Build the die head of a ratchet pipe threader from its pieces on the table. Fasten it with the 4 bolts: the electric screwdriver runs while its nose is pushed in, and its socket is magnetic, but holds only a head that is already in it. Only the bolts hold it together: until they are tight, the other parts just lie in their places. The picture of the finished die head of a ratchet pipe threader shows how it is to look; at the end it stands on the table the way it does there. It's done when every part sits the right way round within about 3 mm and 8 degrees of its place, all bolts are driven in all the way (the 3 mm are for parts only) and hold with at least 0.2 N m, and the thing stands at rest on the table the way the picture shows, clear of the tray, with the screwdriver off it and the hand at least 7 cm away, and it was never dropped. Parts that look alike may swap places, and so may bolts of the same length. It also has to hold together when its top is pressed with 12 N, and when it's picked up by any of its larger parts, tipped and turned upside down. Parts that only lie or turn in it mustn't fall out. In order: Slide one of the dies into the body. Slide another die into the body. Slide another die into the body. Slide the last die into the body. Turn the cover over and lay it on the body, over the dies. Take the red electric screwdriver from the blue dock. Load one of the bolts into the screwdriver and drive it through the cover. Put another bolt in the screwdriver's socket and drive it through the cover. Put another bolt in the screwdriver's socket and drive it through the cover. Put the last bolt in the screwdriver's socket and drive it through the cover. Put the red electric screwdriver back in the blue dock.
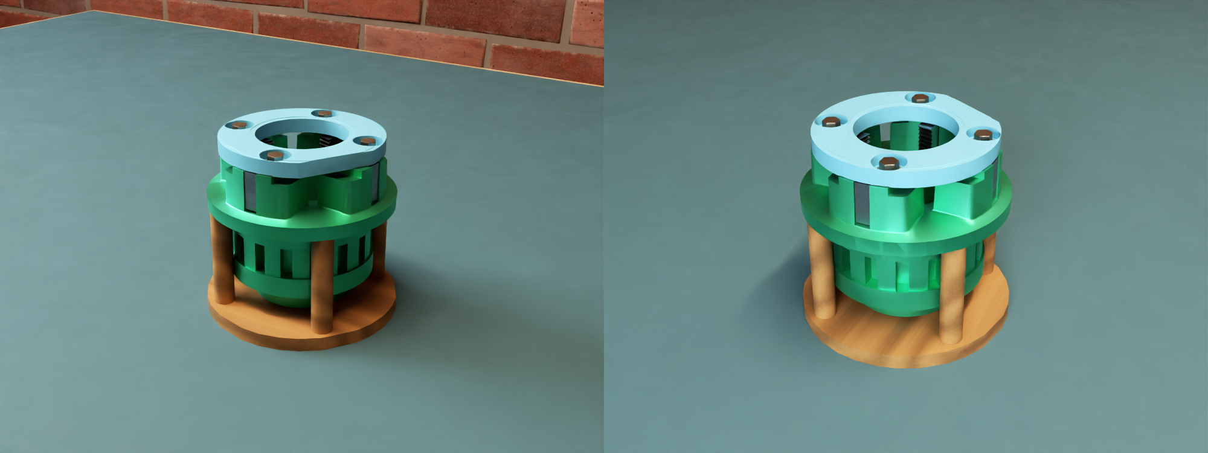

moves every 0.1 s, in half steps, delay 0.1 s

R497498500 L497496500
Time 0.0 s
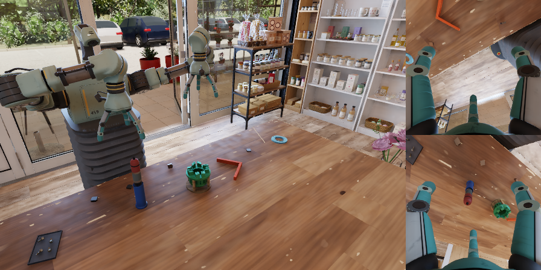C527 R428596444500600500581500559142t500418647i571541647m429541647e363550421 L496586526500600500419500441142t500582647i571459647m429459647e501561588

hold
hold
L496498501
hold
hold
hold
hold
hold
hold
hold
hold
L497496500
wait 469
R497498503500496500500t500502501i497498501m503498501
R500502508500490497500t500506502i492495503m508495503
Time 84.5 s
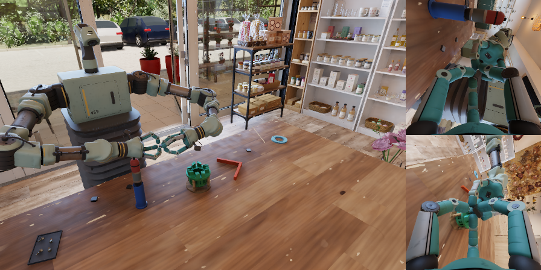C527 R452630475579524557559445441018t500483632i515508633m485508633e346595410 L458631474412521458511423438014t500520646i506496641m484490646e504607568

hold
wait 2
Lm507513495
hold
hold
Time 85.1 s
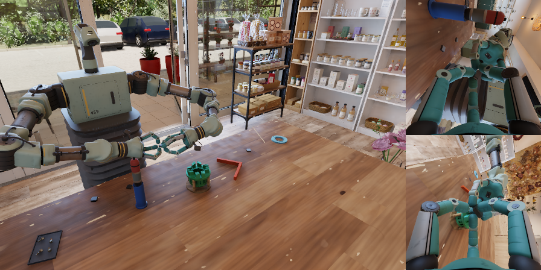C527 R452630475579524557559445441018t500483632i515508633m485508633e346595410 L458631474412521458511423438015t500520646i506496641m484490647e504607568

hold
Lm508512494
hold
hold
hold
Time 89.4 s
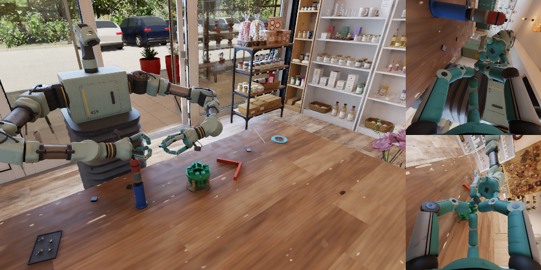C527 R442627468578525557560446441019t500483632i515509633m485509633e337589408 L458631474412522458512425435015t500520646i506496641m483490647e504606568

R462512485513512541500 L513500501548486502500
R472520492516516552500t500498500i502501500m499501500 L517500500558482504500
R477528497519522561500 L520498503565478505500
R480532500519526563500t500498500m498501500 L520498503566476504500e510454484
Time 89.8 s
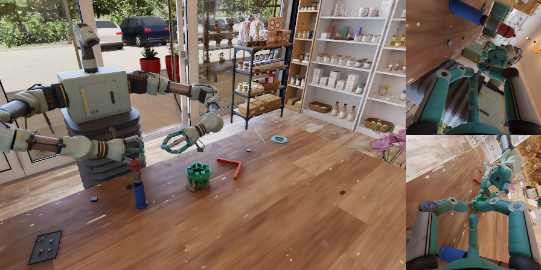C527 R435630464574540553566469432022t500480633i517510633m484510633e334575408 L461632474415534459520448417015t500520646i506496641m483490647e505601568

R479532502517530562500t500499500 L520498503568474502500
R477532503516534561500t500498500i502501500m498501500 L518498501566472501500
R476532502513536561500t500499500 L518498501566468501500
R479534502512538559500t500498500m498501500 L518498501564464501500
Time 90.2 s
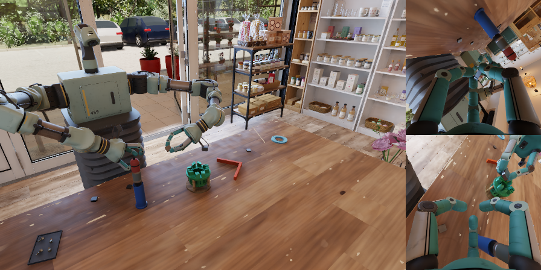C527 R432637464564562546556502417026t500479632i518511633m482511633e343559412 L466632474421549462536487408015t500520646i506496641m483491647e506593566

R479534502509542556500t500499500 L518500501564462501500
R479534502508544555500t500498500i502501499 L518500501562460499500
R477534500505548552500e568456545 L517500500561458498500
R479536499502548552500t500498500i502501500m499501499e555484529 L518498501559456497500
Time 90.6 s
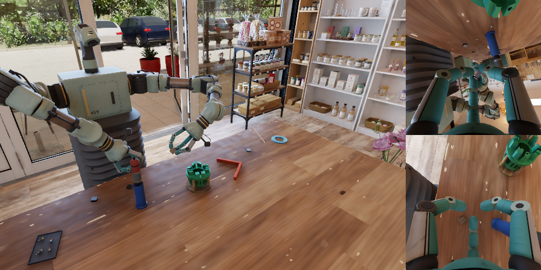C527 R428644463549580535528524407029t500477632i520511632m480511633e354547419 L470633474430563467557522421015t500520646i506496641m483491647e507587564

R477538503499552550500e535522504 L518498501557452497500
R476536504498552548500t500498500m498501499e532540495 L517498500555450495500
R476536504495554545500i501501500m498501500e532548493 L516500498554450494500
R477536503493556544500i502501500 L517500500551448494500
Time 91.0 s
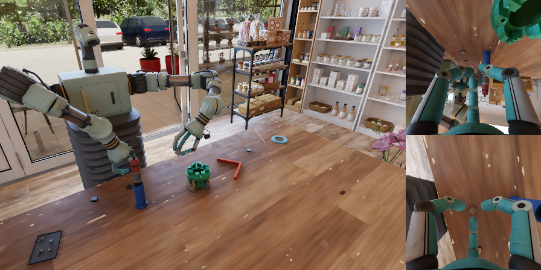C527 R424651463531593521488526404033t500475632i521512632m479512632e362547422 L474634475440575472577544454015t500520646i506496641m483491647e507580562

R479536502490556541500t500499500 L518500501549446493500
R482534502485556538500t500499500m498501500 L518500501547444493500
R483536503485550533500 L518498501545442491500
R486540500485544527500 L518498501544440490500e493462468
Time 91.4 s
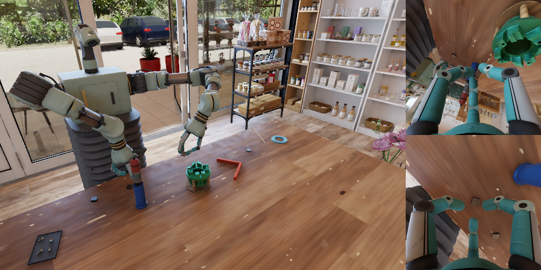C527 R420658462511599507450511414036t500474632i523513633m477513632e372551425 L478635475452585478588548497015t500520646i506496641m483491647e506574558

R489542497490530518500e538542510 L517498500541438487500
R491540497493518510500e520552494 L517498500538438487500
R494532500499508504500 L517498500537438486500
R497522500 L517500500534436486500
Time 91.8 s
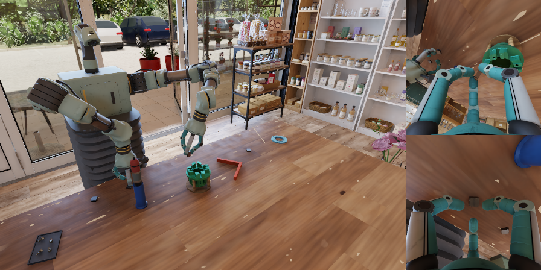C527 R418666462501600500434500425037t500474632i523513633m476514632e380557428 L482635475466593485583537542015t500520646i506496641m483491647e505567553

L516500501531436483500
R499502501 L517500503527436481500
R497498503499500499500 L517502503525436480500
L517504500521438481500
